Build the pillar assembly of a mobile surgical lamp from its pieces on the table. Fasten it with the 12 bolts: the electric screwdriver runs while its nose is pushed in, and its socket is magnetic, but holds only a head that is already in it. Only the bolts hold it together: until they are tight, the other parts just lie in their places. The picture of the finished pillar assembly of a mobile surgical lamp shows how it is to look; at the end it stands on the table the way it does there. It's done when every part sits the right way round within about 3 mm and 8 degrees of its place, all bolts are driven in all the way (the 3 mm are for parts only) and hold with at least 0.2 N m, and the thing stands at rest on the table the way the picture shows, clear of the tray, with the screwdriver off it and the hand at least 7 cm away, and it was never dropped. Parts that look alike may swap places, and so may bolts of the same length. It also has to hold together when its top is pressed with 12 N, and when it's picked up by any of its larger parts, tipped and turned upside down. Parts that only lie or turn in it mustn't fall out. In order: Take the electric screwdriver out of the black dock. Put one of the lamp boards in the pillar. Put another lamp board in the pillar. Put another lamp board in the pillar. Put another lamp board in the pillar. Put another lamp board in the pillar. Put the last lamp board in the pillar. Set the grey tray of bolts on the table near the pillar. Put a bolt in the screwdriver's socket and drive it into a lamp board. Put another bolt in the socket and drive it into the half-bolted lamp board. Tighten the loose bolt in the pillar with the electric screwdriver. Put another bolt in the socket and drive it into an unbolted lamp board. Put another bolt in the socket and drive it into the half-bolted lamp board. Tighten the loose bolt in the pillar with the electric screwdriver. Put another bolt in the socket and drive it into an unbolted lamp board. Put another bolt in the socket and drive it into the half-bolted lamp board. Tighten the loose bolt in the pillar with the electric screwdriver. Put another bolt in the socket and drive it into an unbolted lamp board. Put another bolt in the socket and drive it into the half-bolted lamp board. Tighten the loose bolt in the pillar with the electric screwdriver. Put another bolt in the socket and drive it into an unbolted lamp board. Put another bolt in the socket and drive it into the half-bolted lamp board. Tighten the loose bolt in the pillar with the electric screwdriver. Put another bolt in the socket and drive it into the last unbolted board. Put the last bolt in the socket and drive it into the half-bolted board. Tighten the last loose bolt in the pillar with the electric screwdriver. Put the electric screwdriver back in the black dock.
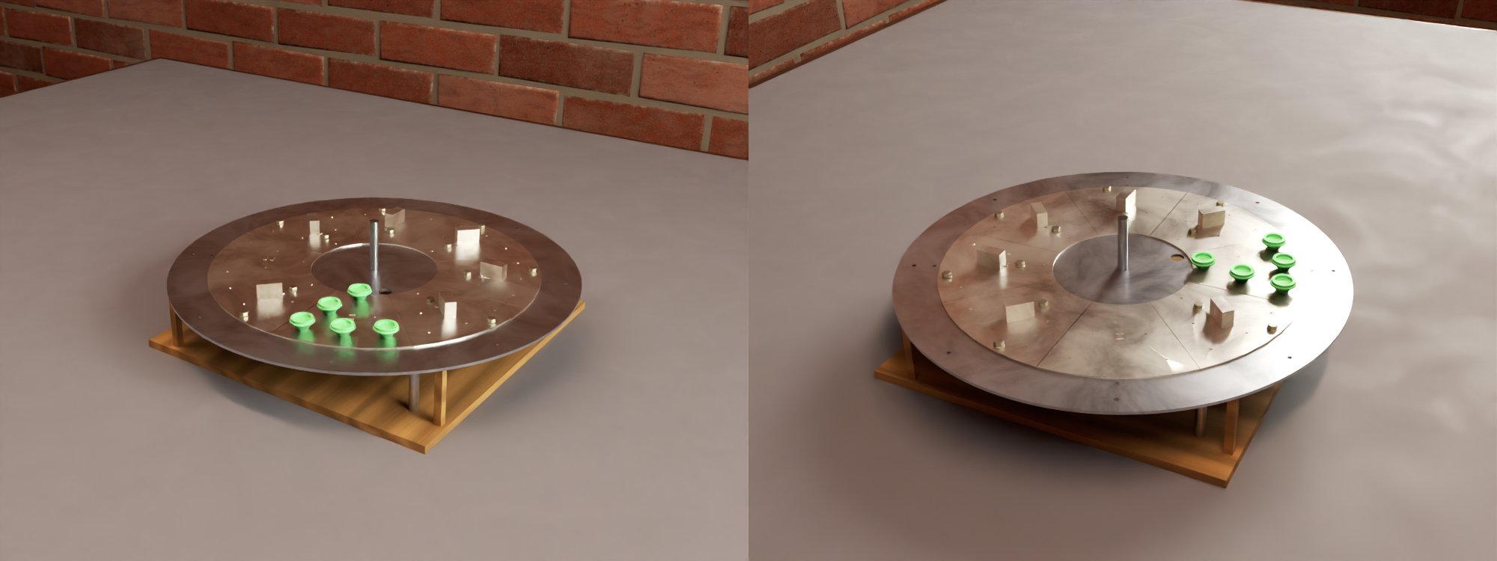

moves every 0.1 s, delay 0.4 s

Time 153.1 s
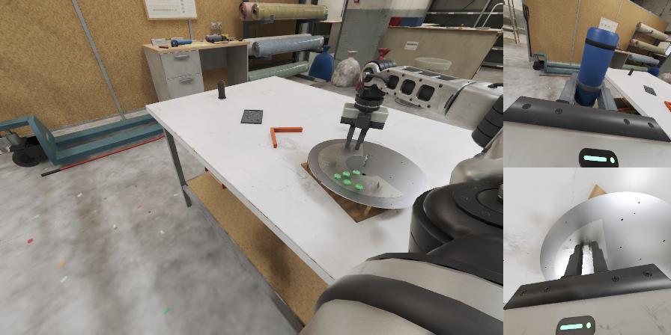C538 R580587383501600500591499460018e597533313 L383535286466501594594499534034e387527164 E460538

R488478492500472500500
R481482487499466500500
R475487482499463500500
R470490478500461500500
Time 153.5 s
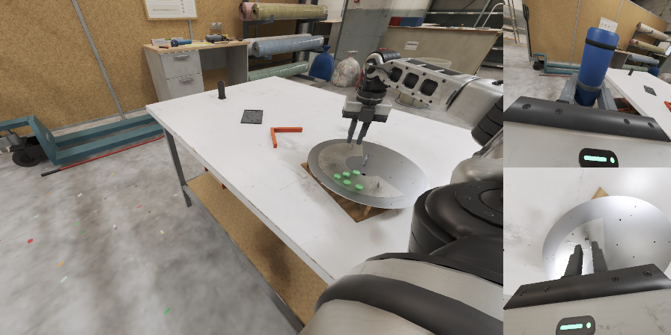C538 R579580383501600500597499476018e597533313 L383535286466501594594499534034e387527164 E460538

R466492477500461500500
R464494477499461500500
R464496477499461500500
R465497477499461501500
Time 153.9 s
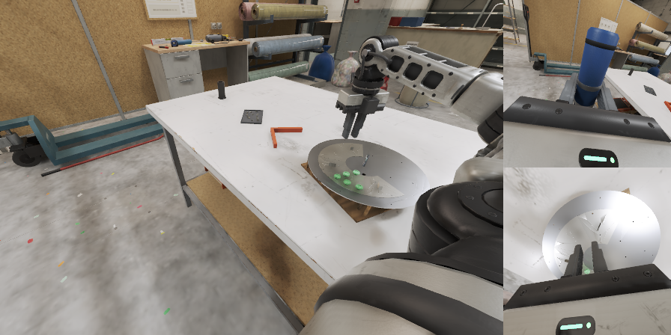C538 R569574376501600501596499529018e599532311 L383535286466501594594499534034e387527164 E460538

R465496477499461501500
R467496478499462500500
R471496481499466500500
R475496485500472501500
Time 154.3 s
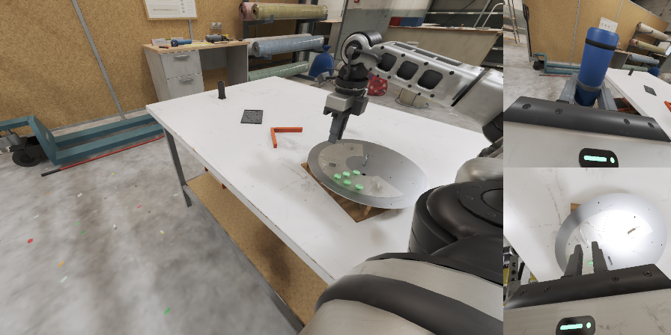C538 R554572366501600501564499577018e598532312 L383535286466501594594499534034e387527164 E460538

R483497489500481501500
R490498492500488500500
R496499496
hold
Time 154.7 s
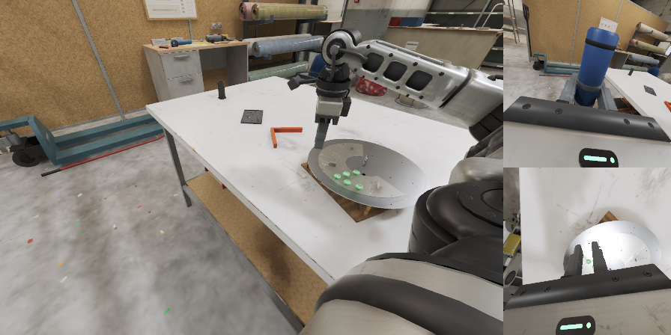C538 R541570358500600500519500598018e596533315 L383535286466501594594499534034e387527164 E460538

hold
hold
hold
B497500500
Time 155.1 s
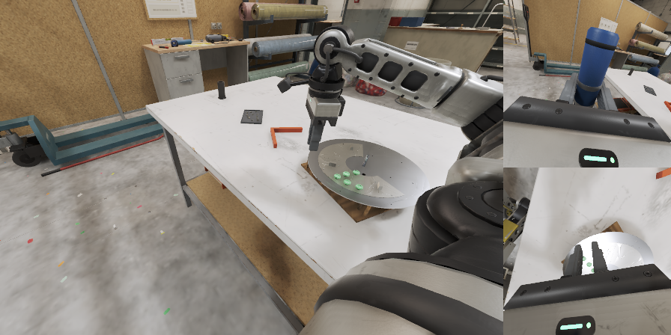C538 R538569356500600500509500600018e595533316 L383535286466501594594499534034e387527164 E460538

B490500500
B480500500
B470500499
B462500499
L501499500 B454500499
L501499499 B447500500
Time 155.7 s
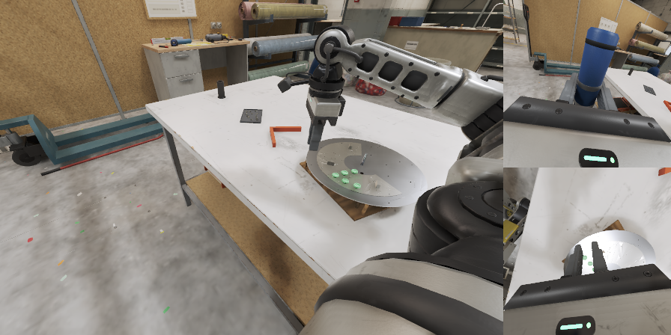C538 R538569356501600500509500600018e595533315 L383535286466501594594499534034e387527164 E460538

B441500500
B436500499
L501499501 B433500499
R501500500 L501499501 B431500499
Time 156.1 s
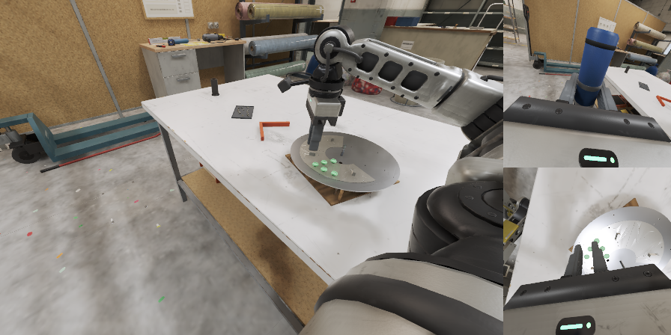C538 R538569356500600500509500600018e595533315 L383535286466501594594499534034e387527164 E460538

B430500499
B430500499
B431500499
B435500499
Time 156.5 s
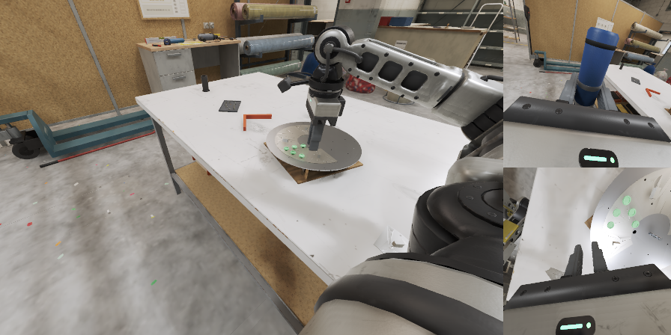C538 R538569356500600500509500600018e595533316 L383535286466501594594499534034e387527164 E460538

B439500499
L499500500 B445500499
B451500499
R499500500 B459500500
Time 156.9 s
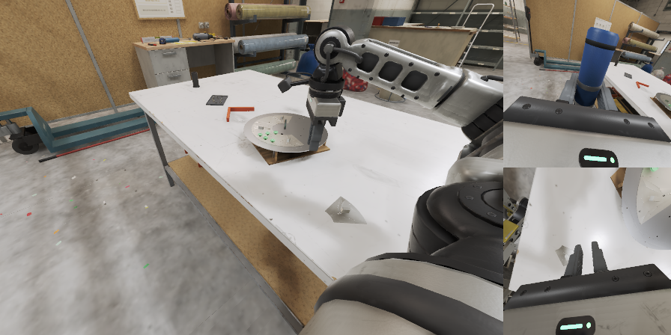C538 R538569356500600500509500600018e595533316 L383534286466500594594499534034e387527164 E460538

B467500500
B476500500
B485500499
hold
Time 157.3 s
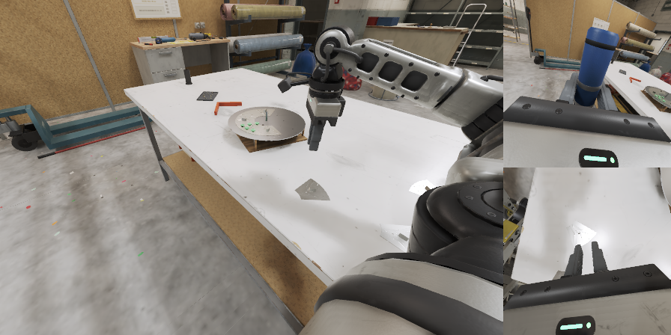C538 R538569356500600500509500600018e595533316 L383534286466500594594499534034e387527164 E460538

hold
hold
hold
hold
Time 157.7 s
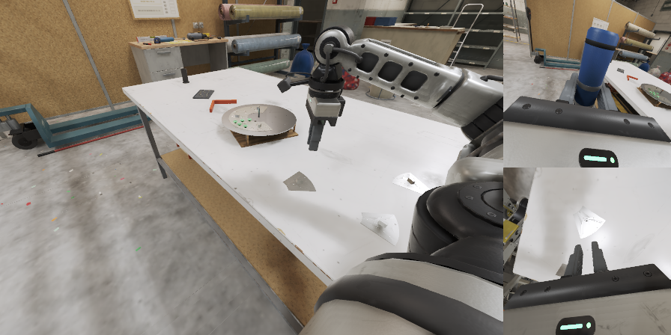C538 R538569356500600501509499600018e595533316 L383534286466500594594499534034e387527164 E460538

hold
hold
hold
hold
hold
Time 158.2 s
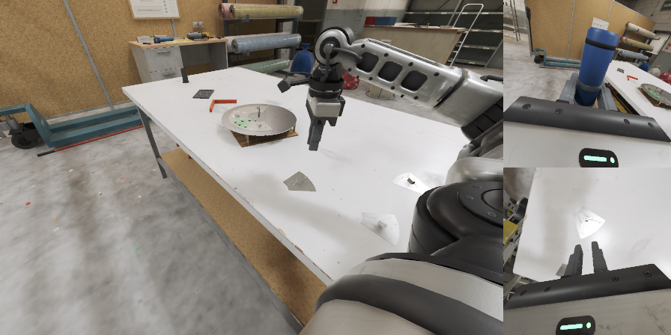C538 R538569356500600500509500600018e595533316 L383535286466501594594499534034e387527164 E460538

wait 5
R500501500
R499505500
R498511500
R497519501
R496527502
R495534501
R495538501
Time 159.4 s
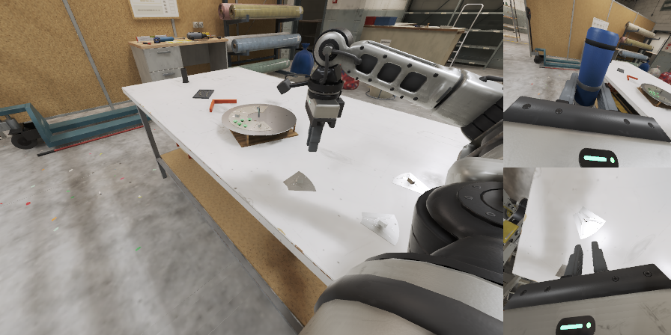C538 R538572356500600500509500600018e595534316 L383535286466501594594499534034e387527164 E460538

R496537501
R498534500
R499527500
R499521500
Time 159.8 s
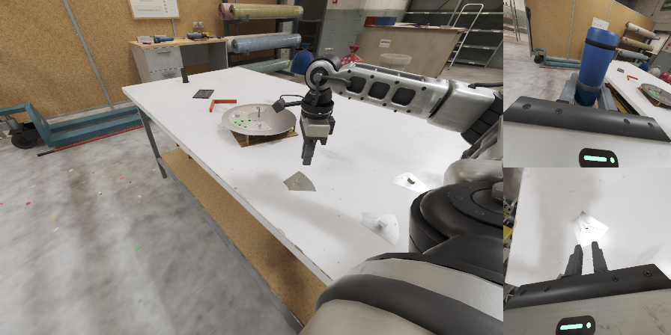C538 R536585357501600500509500600018e595534316 L383535286466501594594499534034e387527164 E460538

R500515500
R500509501
R501505501
hold
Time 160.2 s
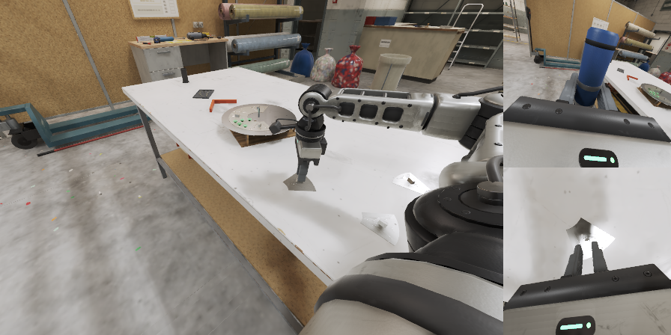C538 R535598357501600500509500600018e594536316 L383535286466501594594499534034e387527164 E460538

hold
R500500500500500500482
hold
R500500500
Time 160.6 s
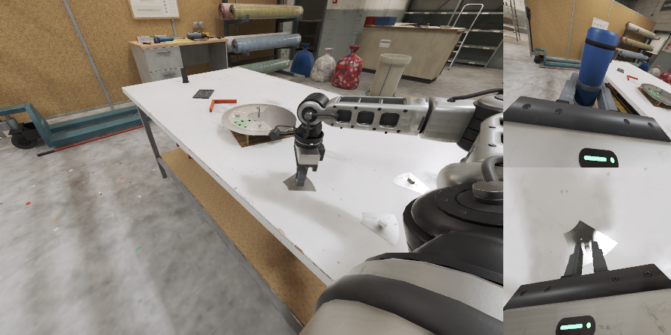C538 R535600357500600500509500600018e594536317 L383535286466501594594499534034e387527164 E460538

hold
hold
hold
hold
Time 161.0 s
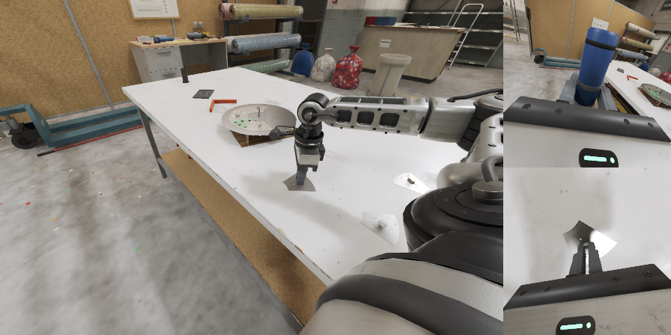C538 R535600357500600500509500600007e594536317 L383535286466501594594499534034e387527164 E460538

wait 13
R500497500
R500492500500501500500
R500484500500504500500
R500477500500509500500
R501468500500514500500
R502463501500518500500
R505463505500521500500
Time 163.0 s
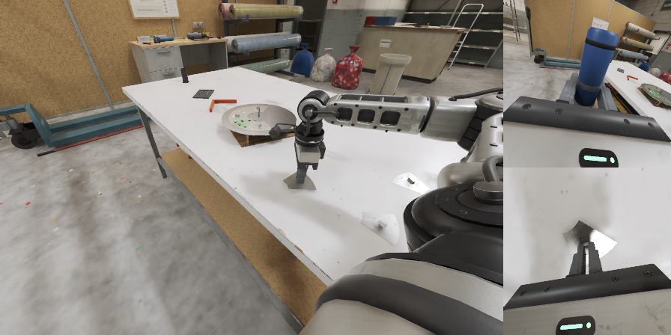C538 R535597357500600500511500599007e594536316 L383535286466501594594499534034e387527164 E460538

R509467511499524500500
R514474521499524500500
R518482529500524500500
R522488535500524500500
